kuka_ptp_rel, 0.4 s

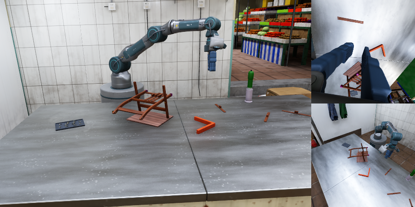R joints -53 52 35 -10 86 146, 514 572 253, 21 -2 -98, 98 -4 21, 26. Torso joints 55. Base. Camera 1906 202 534, -95 3 -32, 4 100 -3

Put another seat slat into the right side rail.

PTP_REL {A1 -2.84, A2 6.30, A3 -0.97, A4 0.52, A5 -5.88, A6 -2.43}
